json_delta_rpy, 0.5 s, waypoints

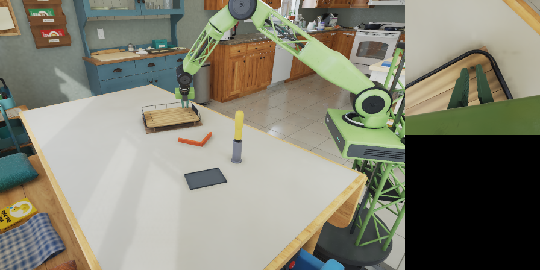R 972 -219 39, 11 -34 -93, -95 -31 0, 16. Base. Camera 548 1161 600, 20 -86 -47, -98 -22 -1

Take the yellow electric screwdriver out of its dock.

{"arm": {"position": {"x": 7.6, "y": 11.9, "z": 50.0}, "rotation": {"roll": 0.1, "pitch": 0.4, "yaw": -0.3}, "grip": 0.54}, "base": {"forward": -0.4, "left": 0.3, "turn_left": 0.0}}
